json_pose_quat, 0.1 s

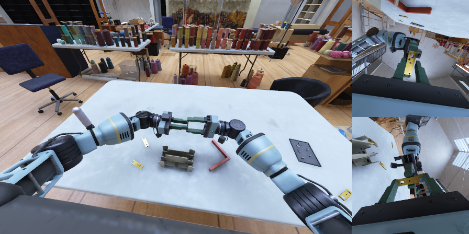R 549 -5 177, -1 100 0, 1 0 100, 67. L 549 12 175, 0 -100 -3, 100 0 -1, 25. Base. Head 7 45. Camera 176 10 595, 70 9 -70, 13 -99 0
{"right": {"position": [0.549, -0.005, 0.177], "rotation": [0.006, 0.000, -0.707, -0.707], "gripper": 0.067}, "left": {"position": [0.549, 0.012, 0.175], "rotation": [0.489, 0.507, 0.508, -0.495], "gripper": 0.025}, "base": [0.000, 0.000, 0.000], "head": [0.129, 0.781]}

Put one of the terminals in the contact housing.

{"right": {"position": [0.549, -0.005, 0.176], "rotation": [0.006, 0.000, -0.706, -0.708], "gripper": 0.057}, "left": {"position": [0.549, 0.011, 0.175], "gripper": 0.034}}
